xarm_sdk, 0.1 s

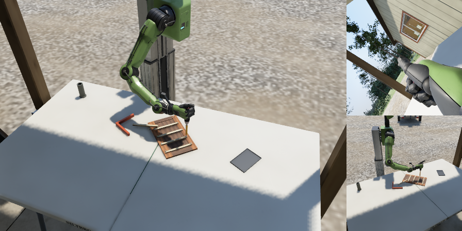R 483 -316 225, 55 82 14, 83 -56 7, 0, tips 65 95 80, 23 34 63, 5 31 58, -12 30 57. Base. Camera 1180 -1316 1197, -50 57 -65, 76 65 -1
arm.set_servo_cartesian([482.9, -315.6, 224.6, 25.8, -81.4, -149.7])
arm.set_gripper_position(0)
arm.move_thumb(65.1, 94.9, 79.6)
arm.move_index(22.8, 34.2, 62.7)
arm.move_middle(5.0, 30.6, 58.1)
arm.move_ring(-11.6, 29.8, 57.2)
base.move(0.0, 0.0, 0.0)

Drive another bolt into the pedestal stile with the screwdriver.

arm.set_servo_cartesian([482.8, -315.7, 225.2, 26.6, -81.6, -150.5])
arm.move_thumb(64.1, 95.7, 79.8)
arm.move_index(21.7, 38.6, 60.0)
arm.move_middle(5.3, 36.1, 55.6)
arm.move_ring(-11.9, 32.7, 52.2)
